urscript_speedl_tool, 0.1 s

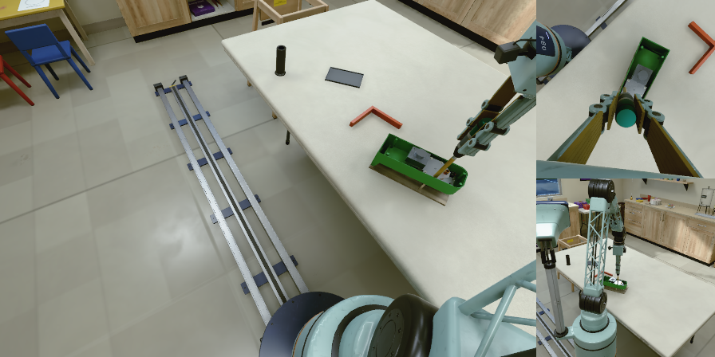R 471 437 394, 0 100 0, 34 0 94, 32. Base. Head 2 57. Camera 663, 0 84 55, 100 0 0

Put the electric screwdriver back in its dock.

speedl(in_tool([0.000, 0.001, -0.012, 0.00, 0.00, 0.00]), a=5)
rq_move(255)
set_base([0.000, 0.000, 0.00])
set_head([0.00, 0.00])
